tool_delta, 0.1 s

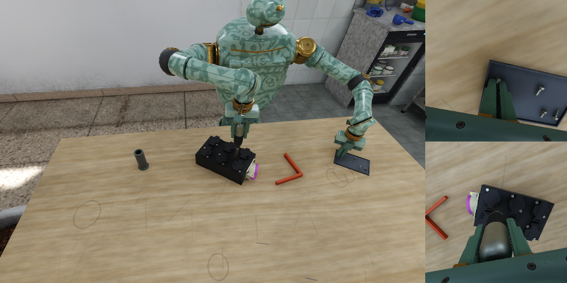R 101 557 573, 0 100 -5, -100 0 5, 34. L 613 782 671, 0 100 0, 88 0 -47, 3. Base. Camera 797, 0 72 69, 100 -1 0

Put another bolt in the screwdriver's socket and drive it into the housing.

R499499506500500500490 L501500503500500500501
